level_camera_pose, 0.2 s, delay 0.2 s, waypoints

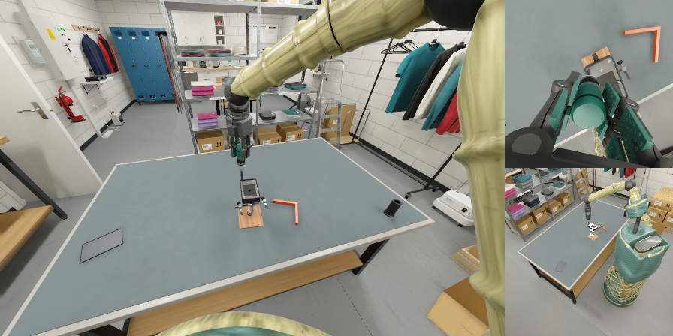R -47 352 579, 0 100 1, 82 1 -57, 32. Base. Head 11 36. Camera 708, 0 59 81, 100 0 0
R488588395500600501582501443032 B500500500 E500500

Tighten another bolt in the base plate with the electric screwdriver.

R488589395500600501582501442010
